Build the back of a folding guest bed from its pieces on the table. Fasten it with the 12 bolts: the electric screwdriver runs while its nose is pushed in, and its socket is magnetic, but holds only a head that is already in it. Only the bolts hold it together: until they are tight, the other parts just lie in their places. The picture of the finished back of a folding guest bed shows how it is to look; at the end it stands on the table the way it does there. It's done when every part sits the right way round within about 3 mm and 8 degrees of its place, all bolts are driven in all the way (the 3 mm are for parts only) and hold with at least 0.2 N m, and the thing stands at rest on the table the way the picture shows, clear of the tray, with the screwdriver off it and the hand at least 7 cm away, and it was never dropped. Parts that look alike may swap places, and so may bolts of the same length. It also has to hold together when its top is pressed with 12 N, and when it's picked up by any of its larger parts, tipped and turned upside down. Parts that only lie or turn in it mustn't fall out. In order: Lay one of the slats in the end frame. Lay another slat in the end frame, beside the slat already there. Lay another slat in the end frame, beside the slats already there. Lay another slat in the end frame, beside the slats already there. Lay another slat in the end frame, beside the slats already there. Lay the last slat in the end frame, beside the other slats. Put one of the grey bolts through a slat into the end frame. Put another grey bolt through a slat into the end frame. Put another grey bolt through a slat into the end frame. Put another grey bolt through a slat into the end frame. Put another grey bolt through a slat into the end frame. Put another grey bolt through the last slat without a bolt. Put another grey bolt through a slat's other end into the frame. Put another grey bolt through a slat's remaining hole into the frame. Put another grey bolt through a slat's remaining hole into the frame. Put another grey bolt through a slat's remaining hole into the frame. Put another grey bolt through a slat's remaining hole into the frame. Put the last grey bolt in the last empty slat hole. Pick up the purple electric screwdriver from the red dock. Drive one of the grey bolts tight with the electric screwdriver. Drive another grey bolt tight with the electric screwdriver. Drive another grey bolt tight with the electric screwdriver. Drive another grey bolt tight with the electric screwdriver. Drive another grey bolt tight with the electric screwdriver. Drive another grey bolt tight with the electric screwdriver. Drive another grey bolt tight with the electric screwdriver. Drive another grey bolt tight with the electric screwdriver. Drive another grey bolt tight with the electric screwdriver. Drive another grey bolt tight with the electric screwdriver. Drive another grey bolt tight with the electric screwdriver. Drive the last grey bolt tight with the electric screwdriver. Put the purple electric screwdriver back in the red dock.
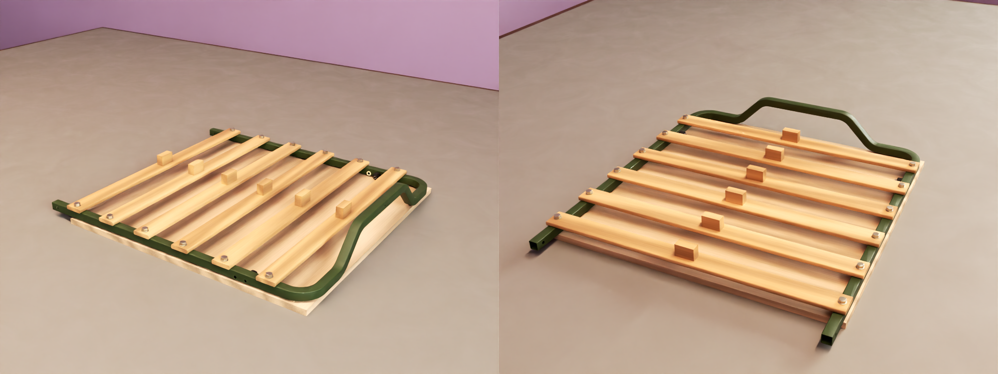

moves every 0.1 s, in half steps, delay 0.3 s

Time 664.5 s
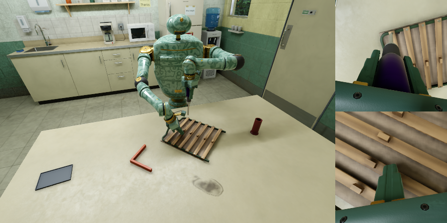C534 R519667440551586507511502401000e454607498 L531627483500600499547499412036e602576496

hold
hold
hold
hold
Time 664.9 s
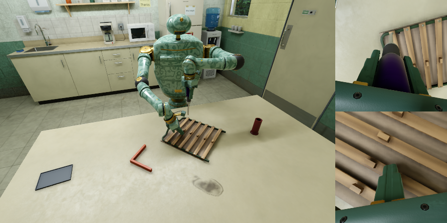C534 R519667440551586507511501401000e455607498 L531627483500600499547499412036e602576496

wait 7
L502504498
L502510498
L502512498
L502510500
L502506500
hold
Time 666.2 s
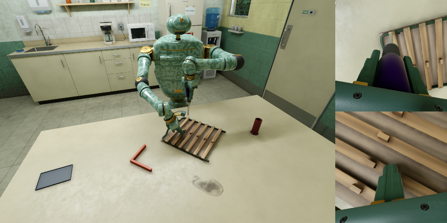C534 R519667440551586507511501401000e455607498 L531629483500600499547499412036e602577496

hold
L500498498
hold
hold
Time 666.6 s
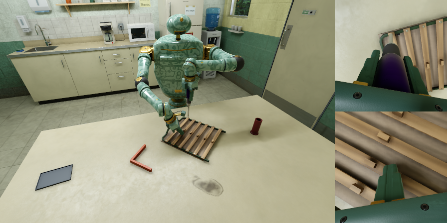C534 R519667440551586507511501401000e455607498 L531630483500600499547499412036e602578496

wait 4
L500500500
L500502500
L500504498
L502504498
L502504498
L500504500
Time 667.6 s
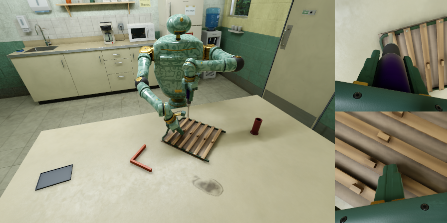C534 R519667440551586507511501401000e455607498 L531631483500600499547499412036e602579496

L500504500500494500500
L500506500502480500500
L500504500502470500500
L500504502502464500500
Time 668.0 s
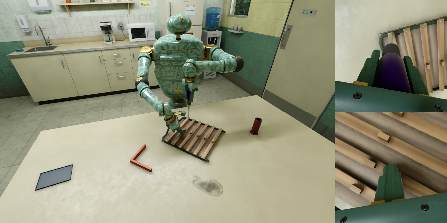C534 R519667440551586507511501401000e455607498 L531632483500600499548499413036e602579496

L500504502502464500500
L500504500502464502500
L500506500502464502500
L500506502502462500500
